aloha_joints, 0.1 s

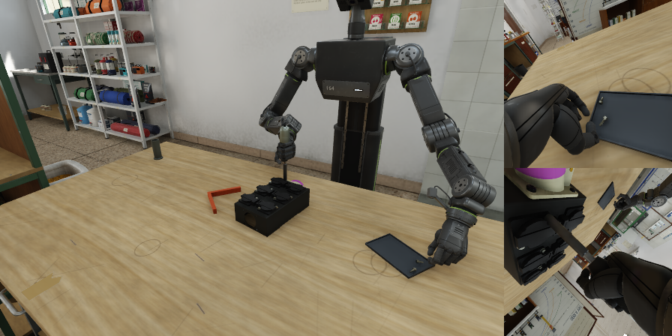R joints 17 27 -43 114 -13 -40 -50, 557 -72 183, 96 -26 -14, 23 95 -20, 0, tips 30 54 86, 17 30 58, 5 26 62, -7 23 59, -18 23 58. L joints 30 30 2 51 53 -53 -13, 604 424 24, 6 -34 -94, -98 -19 0, 4, tips 14 -27 90, 15 -51 92, 6 -37 62, -8 -34 55, -18 -33 50. Torso joints 751. Base. Camera 1338 426 577, -72 -55 -42, -59 81 -5
[0.519, 0.530, 0.035, 0.888, 0.918, -0.923, -0.222, 0.05, 0.014, -0.027, 0.090, 0.015, -0.051, 0.092, 0.006, -0.037, 0.062, -0.008, -0.034, 0.055, -0.018, -0.033, 0.050, 0.296, 0.463, -0.758, 1.989, -0.228, -0.706, -0.871, 0.00, 0.030, 0.054, 0.086, 0.017, 0.030, 0.058, 0.005, 0.026, 0.062, -0.007, 0.023, 0.059, -0.018, 0.023, 0.058, 0.751, 0.000, 0.000, 0.000]

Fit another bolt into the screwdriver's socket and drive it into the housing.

[0.519, 0.518, 0.031, 0.880, 0.912, -0.909, -0.223, 0.05, 0.014, -0.027, 0.090, 0.014, -0.051, 0.092, 0.006, -0.037, 0.062, -0.008, -0.034, 0.056, -0.017, -0.033, 0.049, 0.297, 0.463, -0.757, 1.990, -0.225, -0.708, -0.871, 0.00, 0.029, 0.055, 0.085, 0.017, 0.037, 0.046, 0.004, 0.039, 0.049, -0.009, 0.037, 0.045, -0.019, 0.034, 0.036, 0.751, 0.000, 0.000, 0.000]
